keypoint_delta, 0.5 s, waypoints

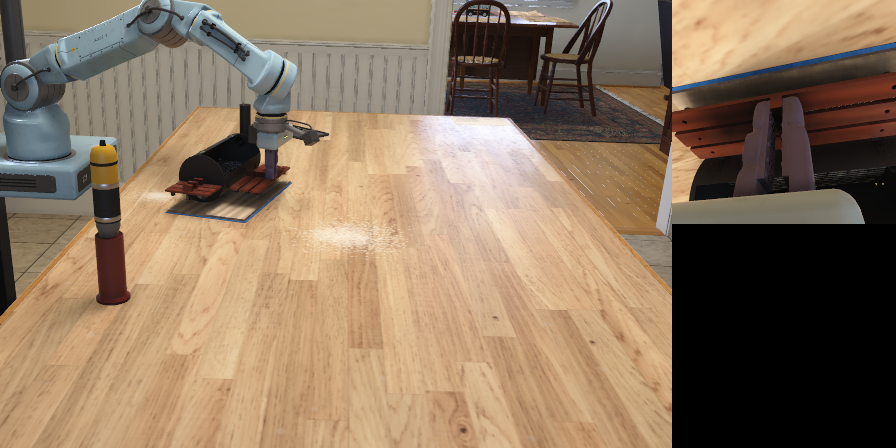R -117 435 1504, -1 100 0, -26 0 -96, 7. Base. Camera 488, 1 34 94, 100 -3 0

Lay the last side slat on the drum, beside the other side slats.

R500500500503500513497500487
